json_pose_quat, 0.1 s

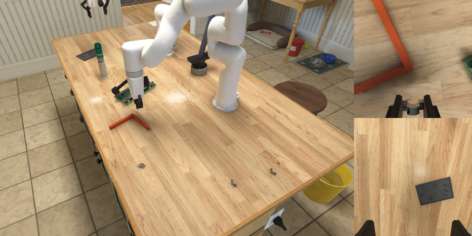R 422 -499 270, -1 0 -100, 100 9 -1, 89. L 471 194 80, -1 0 -100, -17 -98 0, 27. Camera 769 1074 771, -38 -65 -66, -87 50 0
{"right": {"position": [0.422, -0.499, 0.270], "rotation": [0.002, -0.675, -0.738, 0.002], "gripper": 0.089}, "left": {"position": [0.471, 0.194, 0.080], "rotation": [0.002, 0.996, -0.087, -0.003], "gripper": 0.027}}

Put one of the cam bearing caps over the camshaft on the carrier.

{"left": {"position": [0.478, 0.161, 0.084], "rotation": [0.002, 1.000, -0.005, -0.003], "gripper": 0.000}}
